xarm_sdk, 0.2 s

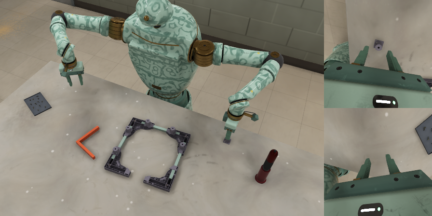R 428 -331 123, 0 0 -100, 57 -82 0, 44. L 342 477 66, 1 0 -100, 100 -1 1, 52. Base. Camera 1201 548 1134, -60 -30 -74, -44 90 0
right.set_servo_cartesian([427.8, -331.5, 122.6, -179.9, -0.1, 35.1])
right.set_gripper_position(340)
left.set_servo_cartesian([342.3, 477.3, 66.4, 179.7, -0.2, 89.4])
left.set_gripper_position(405)
base.move(0.0, 0.0, 0.0)

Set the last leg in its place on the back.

right.set_servo_cartesian([428.0, -331.6, 122.5, -179.9, -0.1, 35.1])
left.set_servo_cartesian([343.1, 476.4, 61.0, 179.7, -0.2, 89.4])
